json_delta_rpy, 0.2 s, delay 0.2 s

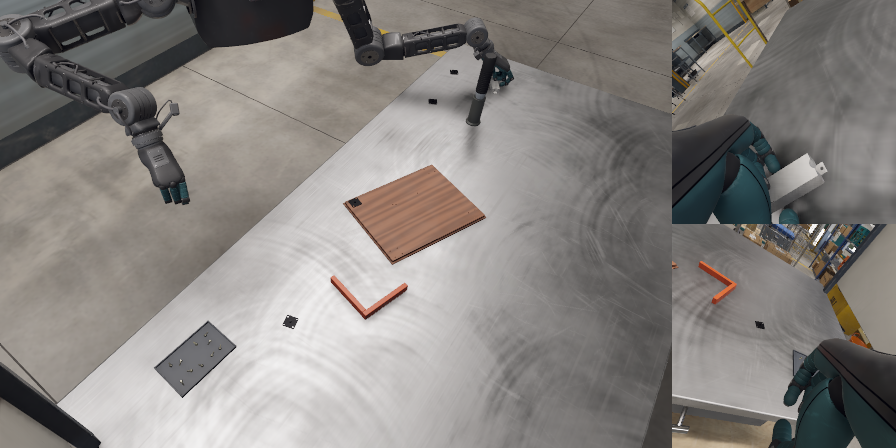R 469 -330 173, 0 0 -100, 99 17 0, 7, tips 17 31 107, 18 63 108, 6 43 74, -10 41 66. L 165 795 -4, 0 0 -100, -41 -91 0, 25, tips 17 -19 106, 17 -74 108, 6 -43 74, -10 -40 66. Base. Camera 1297 -287 962, -60 25 -76, 38 92 0

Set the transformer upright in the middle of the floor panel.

{"left": {"position": {"x": 1.3, "y": 0.1, "z": 0.1}, "rotation": {"roll": 0.0, "pitch": 0.0, "yaw": -2.1}, "grip": 0.20, "thumb": {"thumb_x": 0.1, "thumb_y": -4.8, "thumb_z": -0.5}, "index": {"index_x": 0.6, "index_y": 5.3, "index_z": -1.6}, "middle": {"middle_x": 0.0, "middle_y": 0.0, "middle_z": -2.1}, "ring": {"ring_x": 0.0, "ring_y": 0.3, "ring_z": -1.4}}}
